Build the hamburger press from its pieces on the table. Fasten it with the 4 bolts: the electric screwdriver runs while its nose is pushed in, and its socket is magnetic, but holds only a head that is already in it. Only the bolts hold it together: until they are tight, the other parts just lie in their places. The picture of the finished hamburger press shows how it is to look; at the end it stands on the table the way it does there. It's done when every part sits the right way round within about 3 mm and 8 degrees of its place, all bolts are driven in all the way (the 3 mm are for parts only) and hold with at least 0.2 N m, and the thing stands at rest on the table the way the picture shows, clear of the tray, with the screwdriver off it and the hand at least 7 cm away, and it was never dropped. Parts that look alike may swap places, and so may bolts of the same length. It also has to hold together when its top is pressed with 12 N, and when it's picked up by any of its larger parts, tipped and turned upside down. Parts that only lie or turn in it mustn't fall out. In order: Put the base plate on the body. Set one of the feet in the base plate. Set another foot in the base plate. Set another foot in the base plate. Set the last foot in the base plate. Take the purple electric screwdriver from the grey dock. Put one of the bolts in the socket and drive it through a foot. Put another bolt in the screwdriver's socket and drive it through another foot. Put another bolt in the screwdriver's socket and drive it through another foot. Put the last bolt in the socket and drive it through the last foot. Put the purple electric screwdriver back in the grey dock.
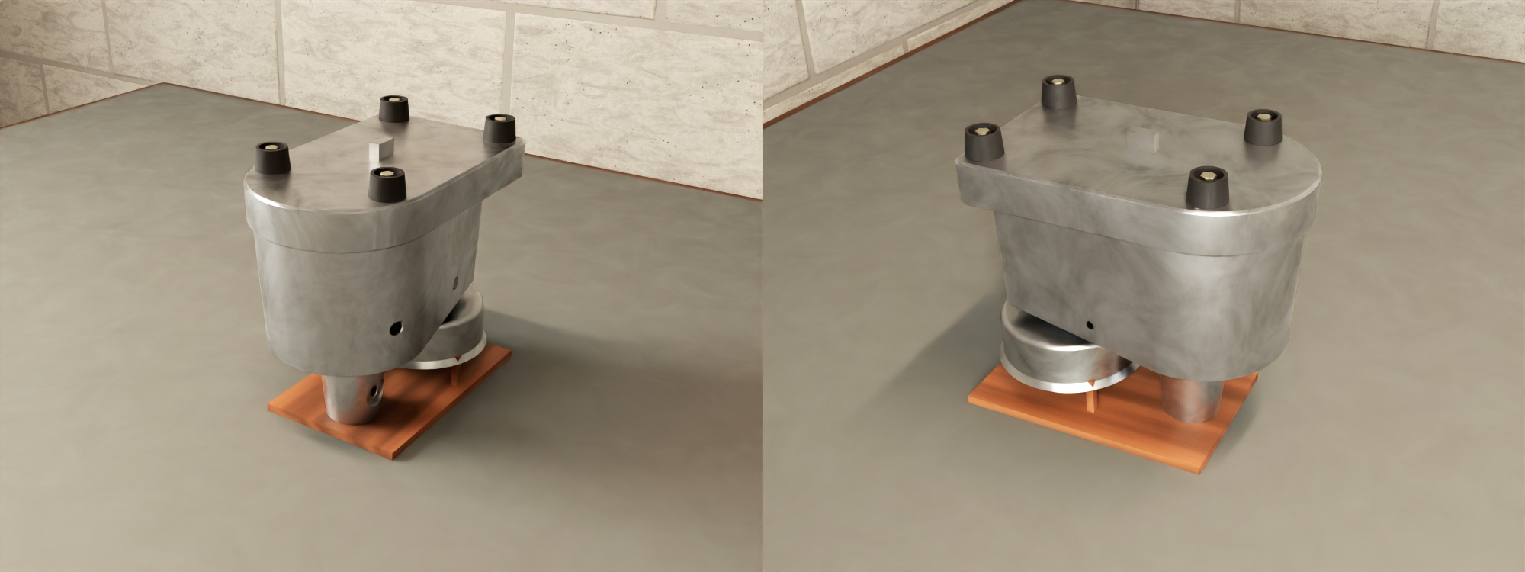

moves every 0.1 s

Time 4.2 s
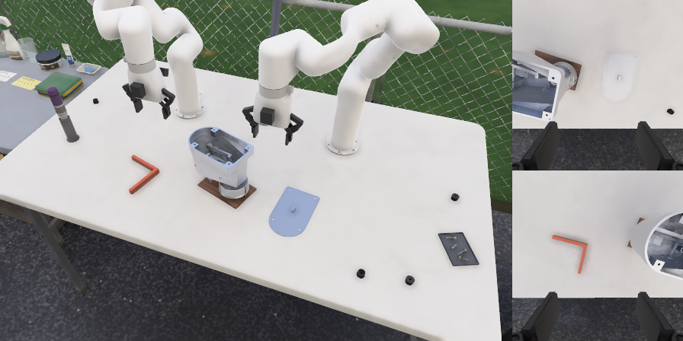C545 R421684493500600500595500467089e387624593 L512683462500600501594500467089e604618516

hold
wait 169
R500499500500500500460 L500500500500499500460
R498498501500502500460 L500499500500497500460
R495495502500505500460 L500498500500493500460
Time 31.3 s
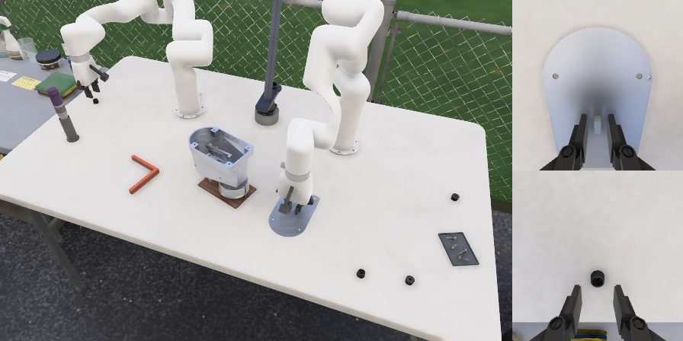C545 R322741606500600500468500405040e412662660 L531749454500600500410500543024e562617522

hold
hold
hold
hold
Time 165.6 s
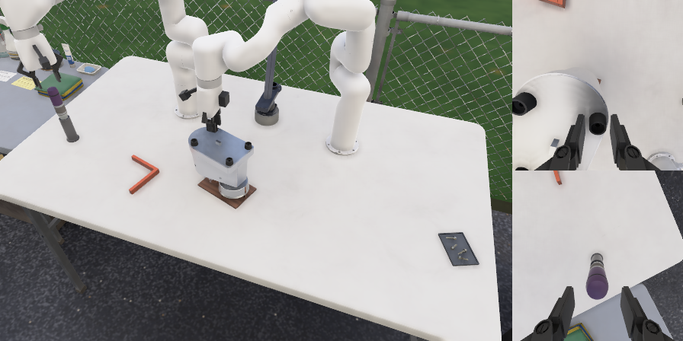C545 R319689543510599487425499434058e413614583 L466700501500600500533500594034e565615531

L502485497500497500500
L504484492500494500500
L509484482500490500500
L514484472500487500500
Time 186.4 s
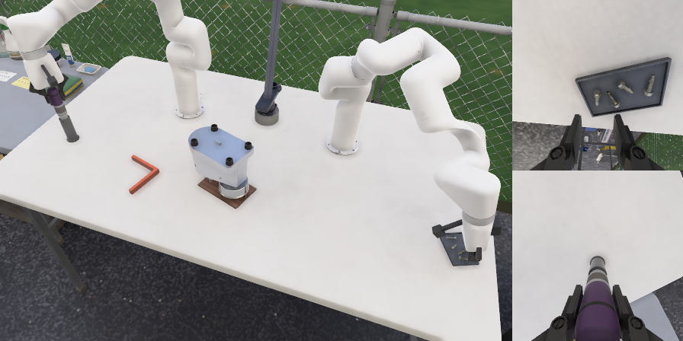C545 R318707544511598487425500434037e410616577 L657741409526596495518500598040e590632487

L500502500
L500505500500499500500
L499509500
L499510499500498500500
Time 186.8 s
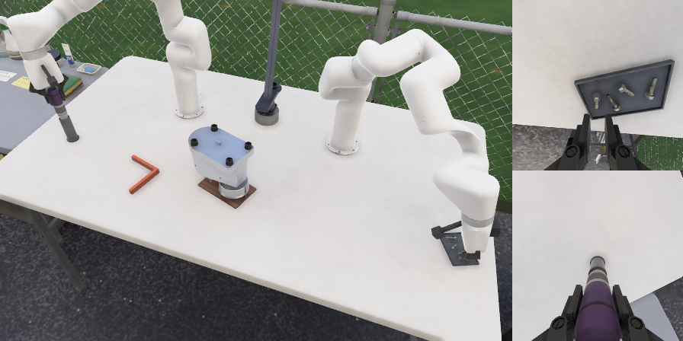C545 R318707544511598487425500434037e410616577 L657743409526596496518500598014e590633486

L499509499e497505494
L500508500
L500507500
L501506500
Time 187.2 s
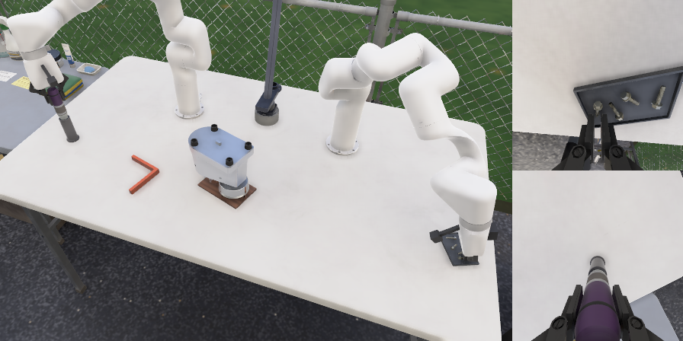C545 R318707544511598487425500434037e410616577 L657747409527596496516499599008e589635484

L500505499
L500505500
hold
hold
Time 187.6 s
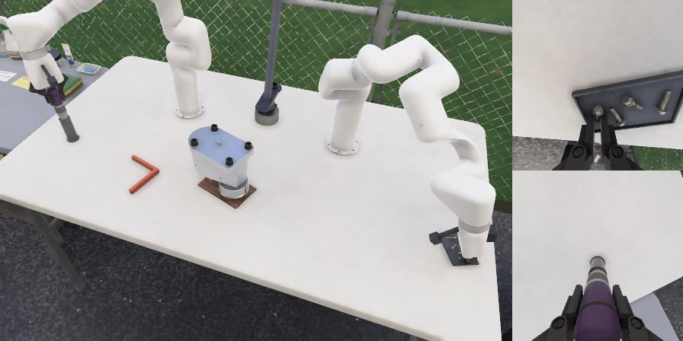C545 R318707544511598487425500434037e410616577 L657748408527596496516500599008e589636483

L500501500
L500501500500500500492
hold
hold
hold
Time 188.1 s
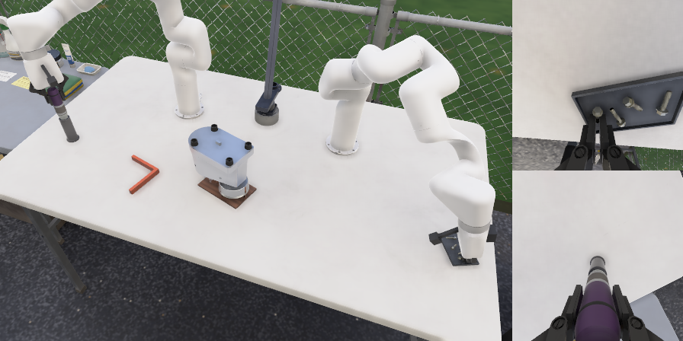C545 R318707544511598487425500434037e410616577 L657749408527596496516500599005e590636483

hold
hold
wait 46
R500498500 L500498500
R500492500 L500493500
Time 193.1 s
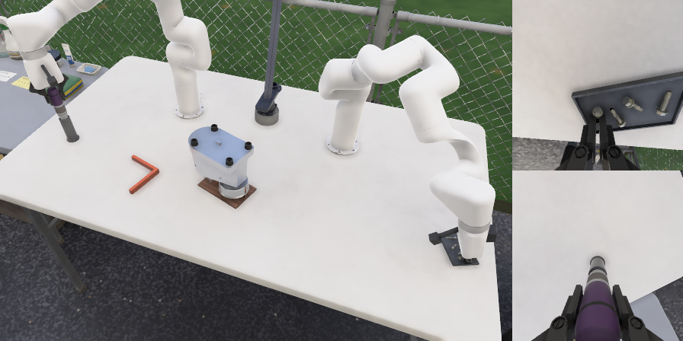C545 R318707544511598487425500434037e410616577 L657749408526596496516499599004e590636483

R501486500 L500487500
R500481500 L499482499500501501500
R500477500 L495477499500502502500
R499471499 L487468498500503503500
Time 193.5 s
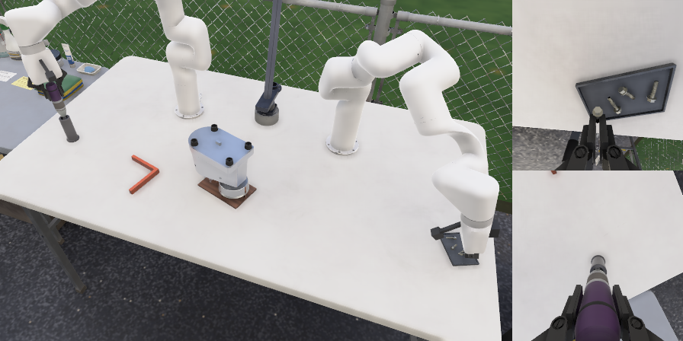C545 R319701544512598487425500434037e411615579 L656742408525597495518500598004e589632487

R499463499 L476464498501503504500
R500456500 L466465498502504505500
R501448499 L459467499502504505500
R503444498499499499500 L455470500502504505500
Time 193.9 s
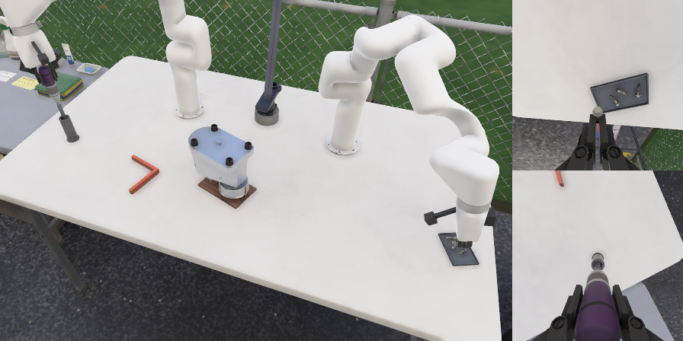C545 R319683544511599487425500434037e413614583 L644727408519598495523500597004e587625496

R510446494497497497500 L451474500502504506500
R521452489495495496500 L449476501502504506500
R532460484494494494500 L448475503502505505500
R539468479494494494500 L447476505502505505500
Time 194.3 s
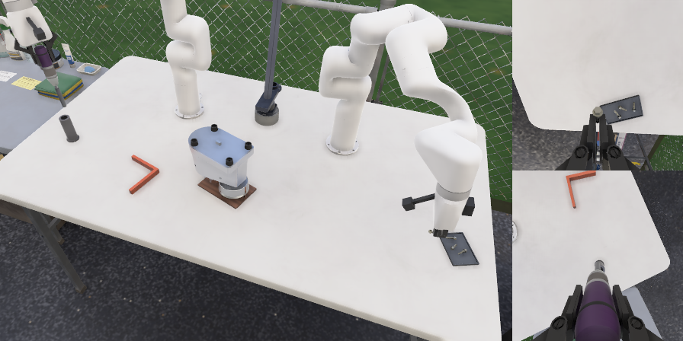C545 R327664540517597482428499430037e415614586 L623716408512599496529501596004e584619506

R543475477495494494500 L447479507503504505500
R546478474495494494500 L447482508503504505500
R546480475495494494500 L448483507502504505500
R546483475495494494500e506500520 L449483508502504505500
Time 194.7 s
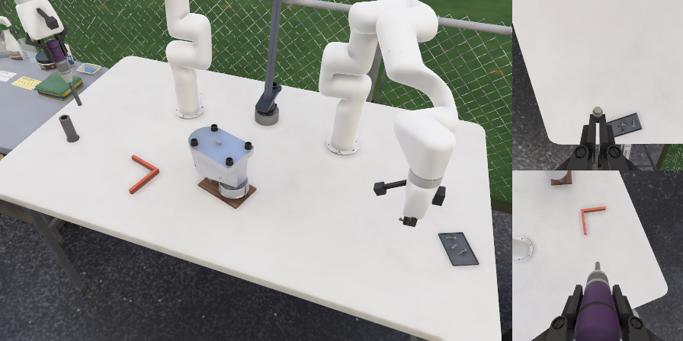C545 R345655530526594477435500424037e419613594 L601708411505600498535500594004e582616513

R546485475495494494500 L448482508502504505500
R546488475495494493500 L448484510502504504500
R548488474495494493500 L446485512503504505500
R548489475495495494500 L447486514503504505500
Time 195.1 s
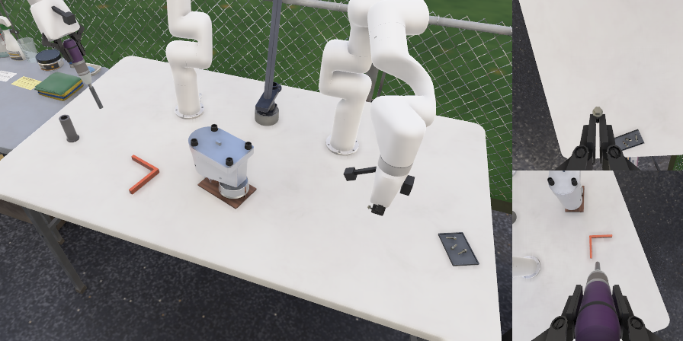C545 R365650519537589473441500419037e421613601 L579701415498600501540500592004e581615519

R549490475495495494500 L448487514502504505500
R549491475496495494500 L447487515502504505500
R548491475496494494500 L448489517503504504500
R548490475496494494500 L449489516502504504500
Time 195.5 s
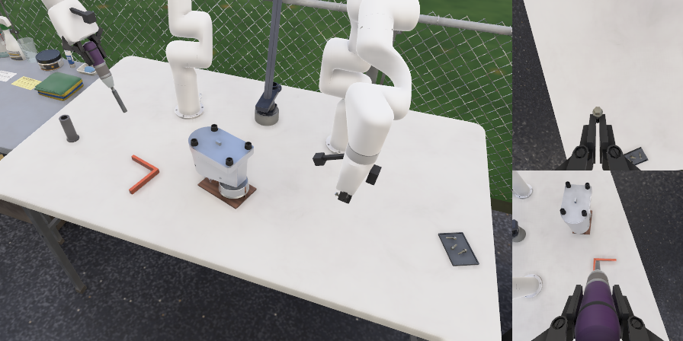C545 R385646509546584471447500415037e422614606 L558696421492600504545499589004e580614522

R549491474496494493500 L448489517502505505500
R548493474496495493500 L449490518503504505500
R549494475496495493500 L447488520503504505500
R548496476496495493500 L449490521503504504500
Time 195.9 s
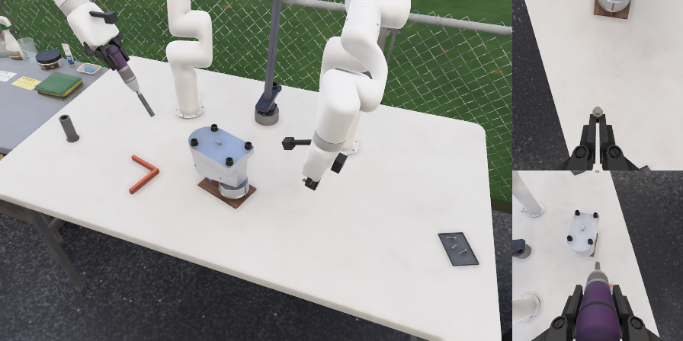C545 R405643498556578471454500411037e422614606 L536692429486599508551500586004e579614524

R547496478496494493500 L450492522503504504500
R542497480497495493500 L451493523503504504500
R536497482497496494500 L452493524503505505500
R531500484497496494500 L452492525503505505500
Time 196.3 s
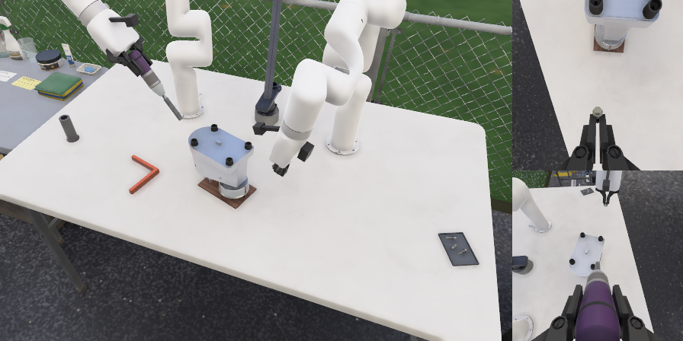C545 R424642490565571473461500408037e422614604 L515688439481597513556499583004e576614524

R526501486497496495500 L453491526503504504500
R521503489498497495500 L452493528503504504500
R515502493499497496500 L453495528503504505500
R509503496499498497500 L454496528503504505500
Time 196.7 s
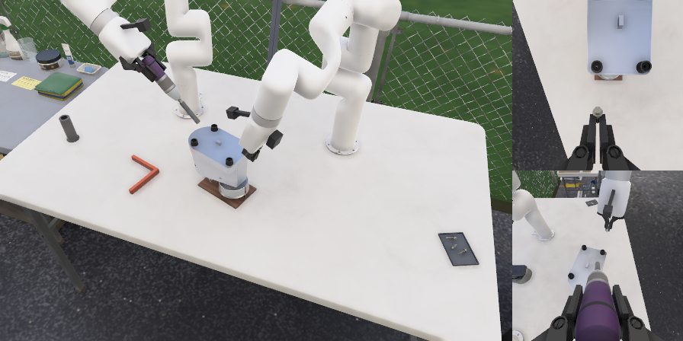C545 R433643485571566474466500406037e422613601 L496685450476595519561500579004e573614524

R505502497499499498500 L456496529503505505500
L461496527503505504500
R500499500 L466498525504504504500
L471500522503503504500
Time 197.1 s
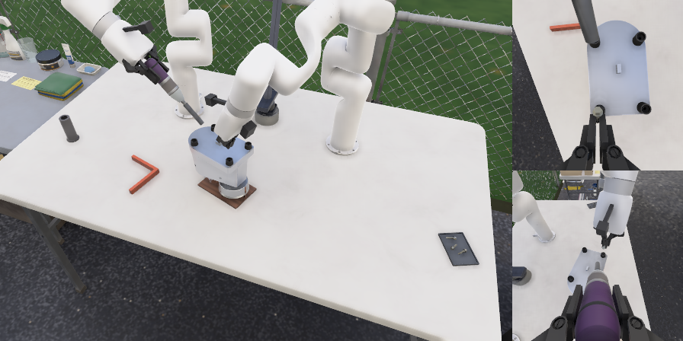C545 R434644484572565475467500406037e422613601 L479684461472593525566500575004e570615522

L477502519503503503500
L481502516502503503500
L487504512502503503500
L492503507502502502500
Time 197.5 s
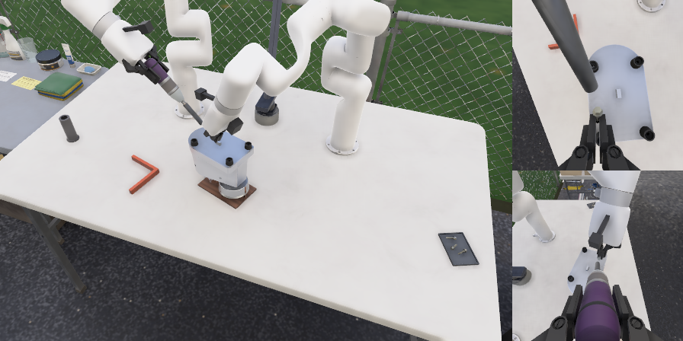C545 R434644485572565475467500406037e422613601 L471685468470591529569500572004e568616522

L497503503502501501500
hold
L500500500
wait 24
L499499500
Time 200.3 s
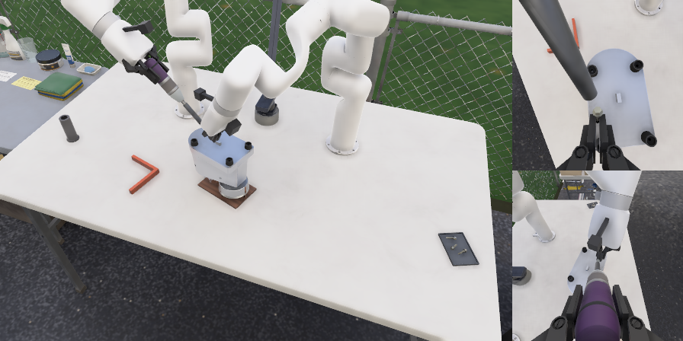C545 R434644485572565475467500406037e422613601 L470686468469590531570499572004e567616521

L498498501
L497496502
L495495503
L495494503
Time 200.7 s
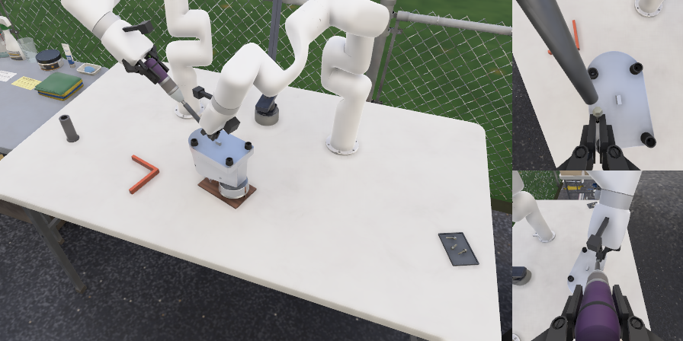C545 R434644485572565475467500406037e422613601 L469684469469590531570500572004e567616521

L495494504
L495494503
L495493502
L496494501
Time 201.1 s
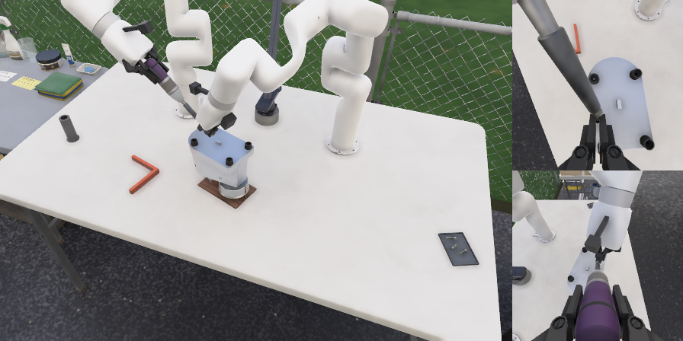C545 R434644485572565475467500406037e422613601 L467682470469590531570500572004e566616521

L497496501
L497496500
L496497499
L496497499
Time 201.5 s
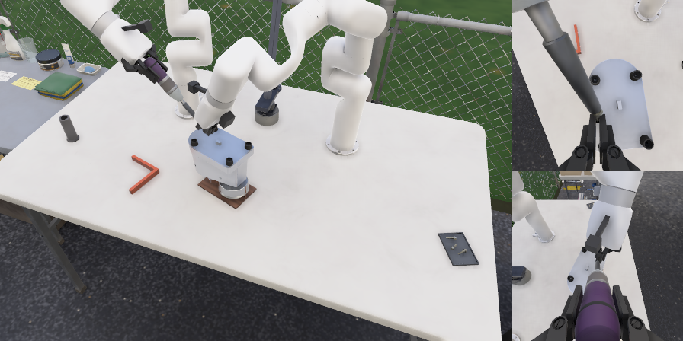C545 R434643485571565474467499406037e422613601 L466681470470590531570499572004e566616520

R502501500500499499500 L497498499
L498497500500497501500
L499497502500488501500
L501498504500480501500
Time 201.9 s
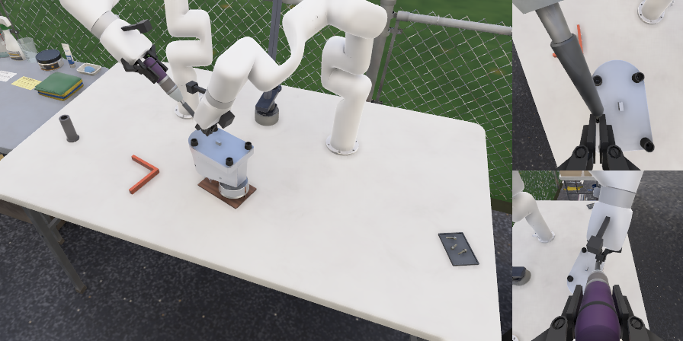C545 R434643484572564474467499406037e422613601 L465681470468590529565499576004e566616521

L502498505499477501500
L502498506499479501500
L501498506499481501500
L500498505500486500500
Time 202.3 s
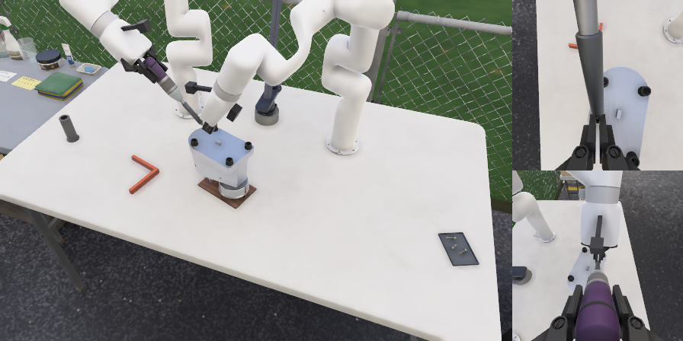C545 R434643485572565475467500405037e422613600 L466681472460590517539500592004e573614529

L500498503500493500500
hold
L499498501500500501500
hold
hold
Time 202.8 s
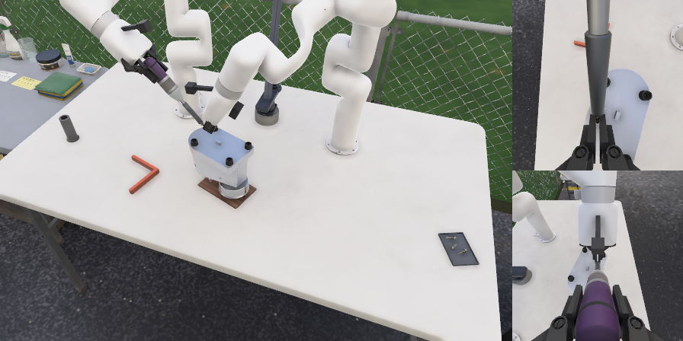C545 R434643485572565475467499405037e422613600 L467681473459590515533500594004e574613530

hold
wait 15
R502502500503504498500
R502502500507509497500
R502501500510513496500
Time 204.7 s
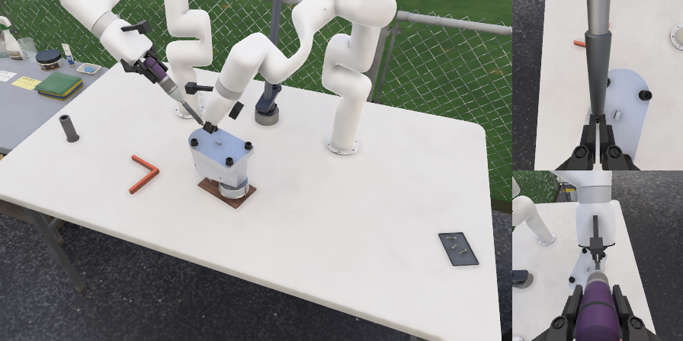C545 R434644485572564473462504408037e422613601 L467681473459590515533500594004e574613530

R502501499511514496500
R502501499511514496500
R502502499511514496500
R502501500511514495500
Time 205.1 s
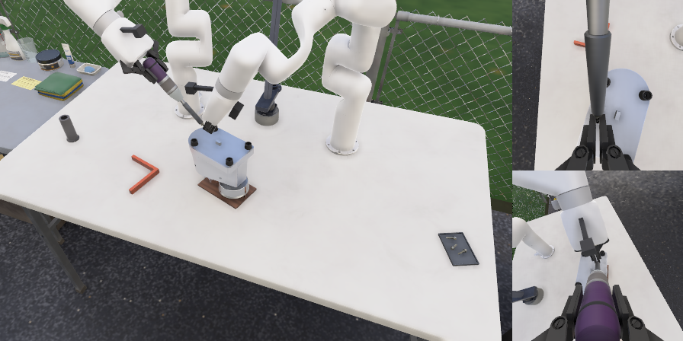C545 R434643484570565470445521419037e423613604 L467681473459590515533500594004e574613530

R502502500511514496500
R502501499511514496500
R502501499511514496500
R502502500511514495500
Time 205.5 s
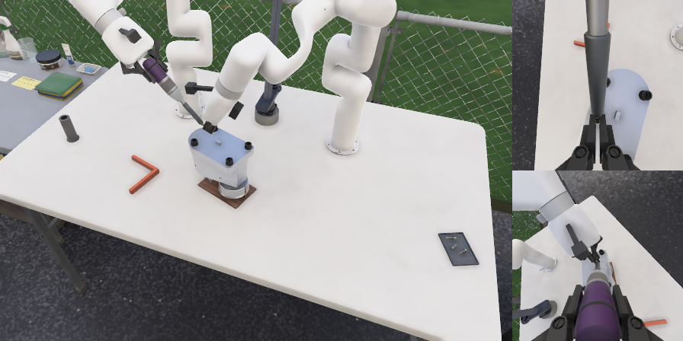C545 R434644484567566467432536436037e424614605 L467681473459590515533500594004e574613530

R502501500511515496500
R499498500496495501500 L501500499500500499500
hold
hold
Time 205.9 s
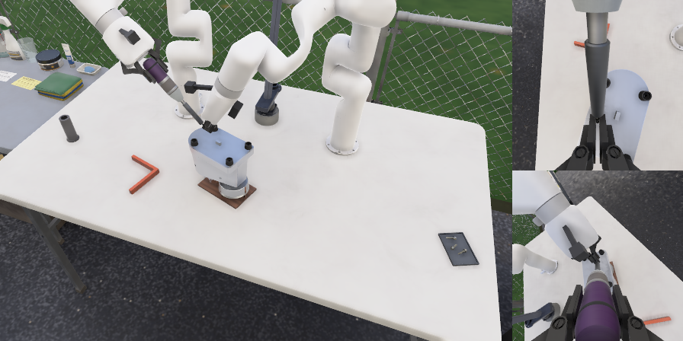C545 R434644484567566467432537436037e424614605 L466680473460590515533500594004e574613530

hold
hold
L501501500
L501501500500500500500
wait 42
L501502500500500500514
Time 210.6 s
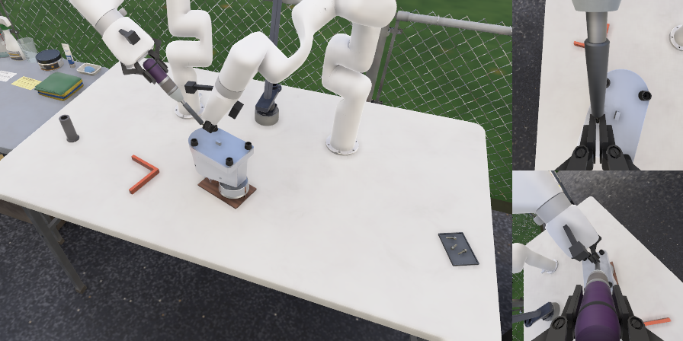C545 R434644484567566467432537436037e424614605 L467680473459590515533500594004e574613530

L501502500500500500512
hold
hold
L499499500
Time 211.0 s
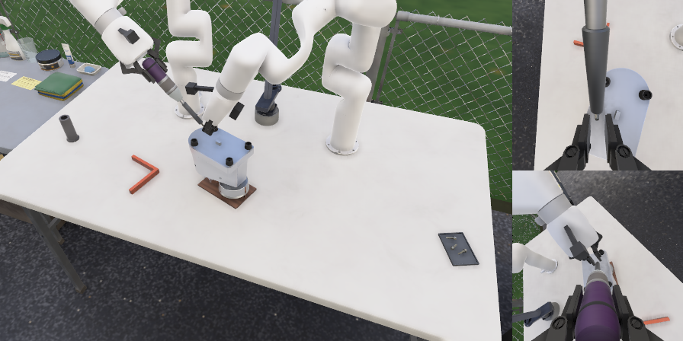C545 R433643484567566467432536436037e424614605 L467681473459590515533500594018e574613530

hold
L500499500
L502495500
L504490499500499500522
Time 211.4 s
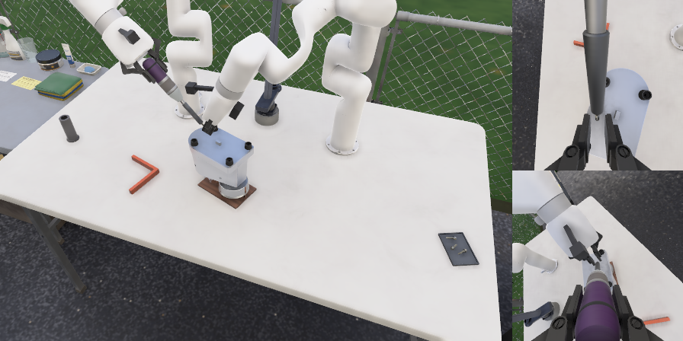C545 R433644484567566467432536436037e424614605 L467681473459590515534500594018e574613531

L507487497500496499500
L510489496499491498500
R501496500500500502500 L518491494499484496500
R503493501499499506500 L528494492499478495500
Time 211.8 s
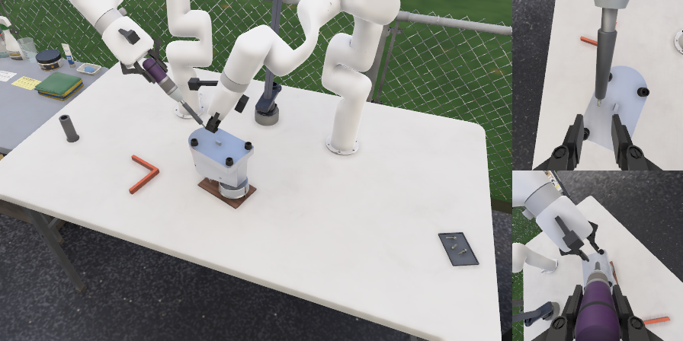C545 R434643484566567467432536436037e424614605 L472676471460591509521500598040e578613534

R509491502498496511500 L539498488500475494500
R515492502499494516500 L546501487500473494500
R523495503500491521500 L549504487500473494500
R528499504501489524500 L548506488501475494500
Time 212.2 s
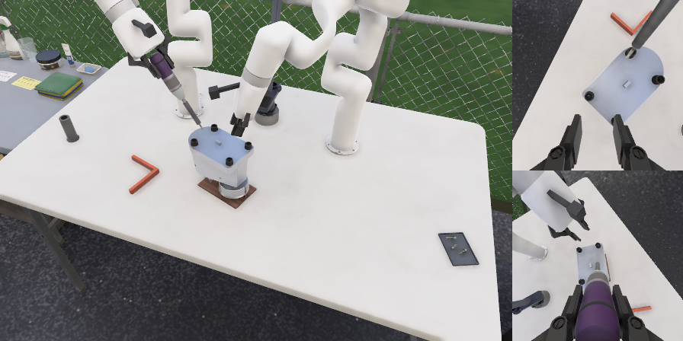C545 R439641485552580471431519430037e425614605 L489676466467594495483499599040e586613544

R529504504503489524500 L550507487501475494500
R528506504504489522500 L552507486502475494500
R523508504505490518500 L551507487502476495500
R518508504505491515500 L552508487503477495500
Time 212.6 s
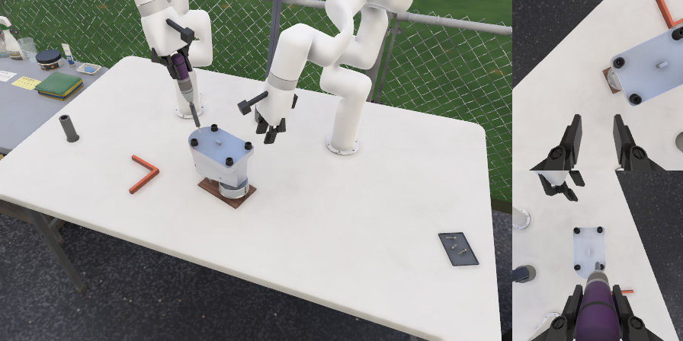C545 R450643487528594482439503421037e427613600 L510679461477597488450499587040e590614552

R514510503505493512500 L554509487503477495500
R510509502504495509500 L553510488503477495500
R504507500504496505500 L551511488504477496500
R503505501503497503500 L551511487504477496500
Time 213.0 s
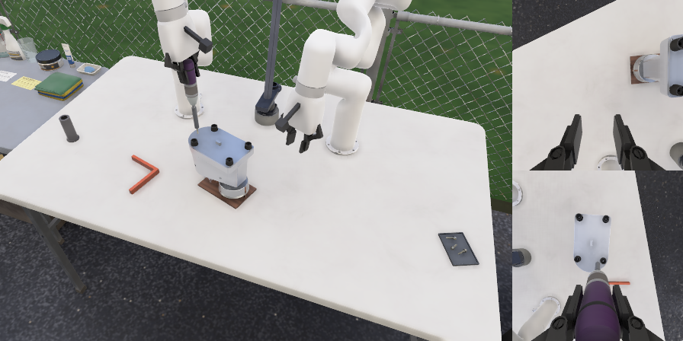C545 R455648488516598490446500416037e428612595 L532683456487598486424499565040e591616558

R500502500501499502500 L550511487504477497500
L550511488504478497500
L550513488505478497500
L549513488505478497500
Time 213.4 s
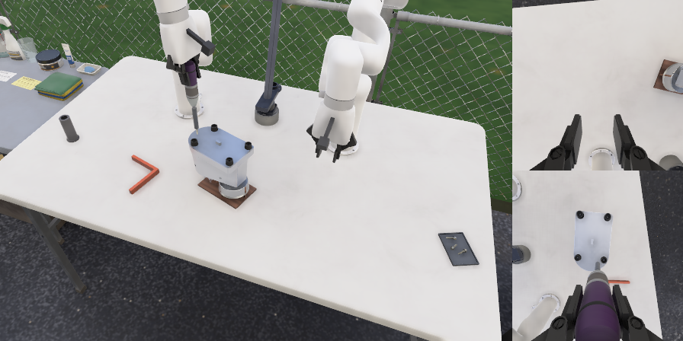C545 R455649488514599491447500415037e428612595 L553688451495599490407499537040e589616558

L549514487505478498500
L550515486504478499500
L549515486505478499500
L551514486505477499500
